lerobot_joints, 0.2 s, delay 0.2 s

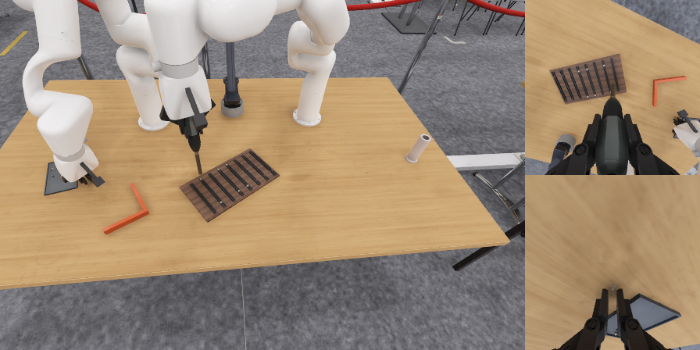R joints -16 7 -8 147 -25 33 -51, 375 -505 788, -17 -20 -97, 76 -65 0, 11. L joints 23 32 38 65 -19 90 78, 472 -110 1073, -1 1 -100, 37 -93 -1, 30. Camera 1005 -18 1514, -63 11 -77, 11 99 6
{"right_j1.pos": -16.0, "right_j2.pos": 6.9, "right_j3.pos": -7.7, "right_j4.pos": 147.1, "right_j5.pos": -25.2, "right_j6.pos": 33.0, "right_j7.pos": -51.1, "right_grip.pos": 13, "left_j1.pos": 23.3, "left_j2.pos": 32.2, "left_j3.pos": 37.5, "left_j4.pos": 64.6, "left_j5.pos": -18.5, "left_j6.pos": 89.7, "left_j7.pos": 78.2, "left_grip.pos": 33}

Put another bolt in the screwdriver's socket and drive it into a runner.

{"right_j1.pos": -16.0, "right_j2.pos": 6.1, "right_j3.pos": -7.7, "right_j4.pos": 147.1, "right_j5.pos": -25.0, "right_j6.pos": 33.8, "right_j7.pos": -51.5, "right_grip.pos": 12, "left_j1.pos": 23.4, "left_j2.pos": 32.2, "left_j3.pos": 37.5, "left_j4.pos": 64.4, "left_j5.pos": -18.5, "left_j6.pos": 89.8, "left_j7.pos": 78.2, "left_grip.pos": 0}
